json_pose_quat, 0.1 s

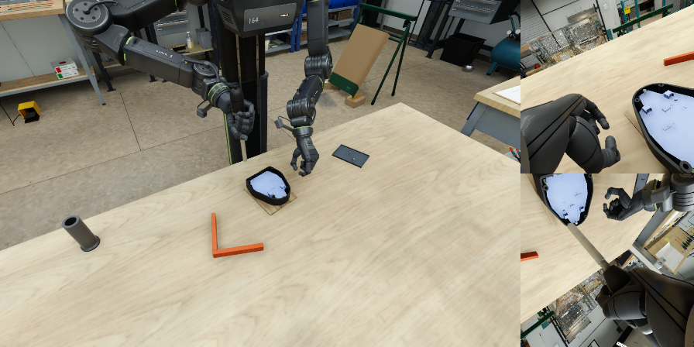R 492 -297 261, 90 -41 -14, 35 88 -33, 0, tips 29 55 85, 16 29 62, 4 29 62, -8 26 60, -19 28 58. L 486 -108 44, 3 -34 -94, -100 -8 0, 5, tips 14 -27 91, 15 -51 92, 6 -37 62, -9 -34 56, -18 -33 50. Base. Camera 947 -495 617, -63 34 -70, 49 87 -1
{"right": {"position": [0.492, -0.297, 0.261], "rotation": [0.607, 0.031, 0.755, -0.246], "gripper": 0.000, "thumb": [0.029, 0.055, 0.085], "index": [0.016, 0.029, 0.062], "middle": [0.004, 0.029, 0.062], "ring": [-0.008, 0.026, 0.060], "little": [-0.019, 0.028, 0.058]}, "left": {"position": [0.486, -0.108, 0.044], "rotation": [0.117, 0.722, -0.669, 0.127], "gripper": 0.005, "thumb": [0.014, -0.027, 0.091], "index": [0.015, -0.051, 0.092], "middle": [0.006, -0.037, 0.062], "ring": [-0.009, -0.034, 0.056], "little": [-0.018, -0.033, 0.050]}, "base": [0.000, 0.000, 0.000]}

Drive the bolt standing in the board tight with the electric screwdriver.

{"right": {"position": [0.500, -0.246, 0.262], "rotation": [0.620, -0.016, 0.756, -0.206], "thumb": [0.026, 0.063, 0.080], "index": [0.017, 0.037, 0.042], "middle": [0.004, 0.035, 0.041], "ring": [-0.009, 0.035, 0.038], "little": [-0.018, 0.034, 0.038]}, "left": {"thumb": [0.015, -0.027, 0.090], "index": [0.015, -0.051, 0.091], "ring": [-0.009, -0.034, 0.055], "little": [-0.018, -0.033, 0.049]}}
